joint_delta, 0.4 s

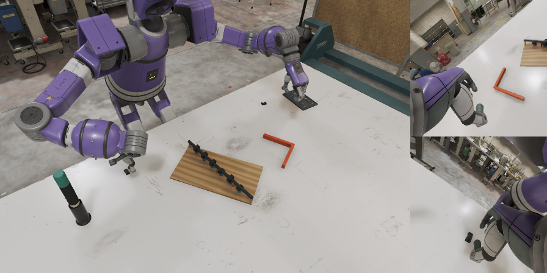R joints 85 66 -76 119 99 -102 -124, 292 -267 793, -1 0 -100, -100 4 1, 19, tips 17 23 106, 17 71 107, 7 44 74, -10 40 66. L joints 41 62 9 116 65 -83 10, 480 370 932, 0 0 -100, -99 17 0, 20, tips 16 -23 106, 17 -71 107, 6 -44 74, -10 -41 66. Torso joints 369. Base. Camera 1004 -459 1596, -57 44 -69, 61 80 1

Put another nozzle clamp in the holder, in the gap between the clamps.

R506504488501494504491501t500500500i500500500m500500500r500500499 L502501500501501499501500i500501500m500500500r500500500 T499
